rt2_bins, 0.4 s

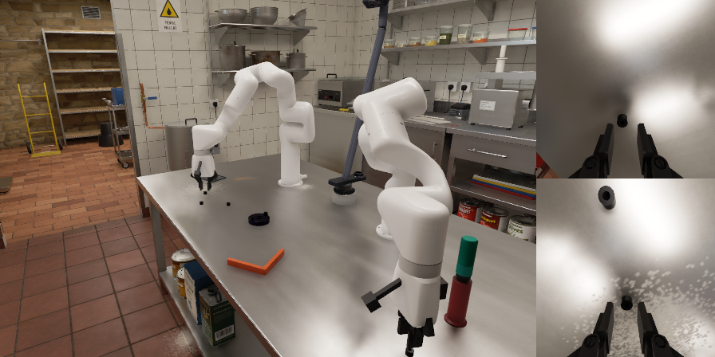R 481 -430 46, 0 0 -100, 79 -61 -1, 30. L 476 717 58, -1 -1 -100, -39 -92 1, 30. Camera 1022 1076 584, -48 -82 -31, -86 51 -2

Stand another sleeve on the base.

0 128 128 128 128 128 128 169 127 130 120 128 128 129 170
